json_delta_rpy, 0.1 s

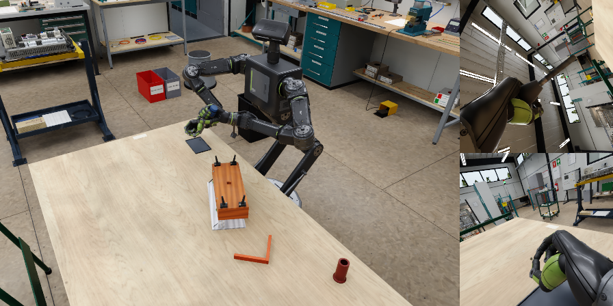R 466 -128 72, 78 33 -54, 50 -84 20, 0, tips 18 39 106, 19 52 108, 7 44 66, -10 42 58, -21 41 52. L 531 131 311, 99 15 5, -13 94 -31, 0, tips 16 -43 124, 17 -52 123, 6 -42 77, -10 -38 74, -22 -36 71. Base. Camera 1194 1400 1103, -45 -69 -56, -84 54 2

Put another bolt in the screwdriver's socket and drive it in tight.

{"right": {"position": {"x": 1.9, "y": 0.8, "z": 3.4}, "rotation": {"roll": 1.5, "pitch": -2.5, "yaw": 4.0}}, "left": {"position": {"x": 1.8, "y": -21.1, "z": -3.5}, "rotation": {"roll": -0.4, "pitch": 0.0, "yaw": -3.0}}}
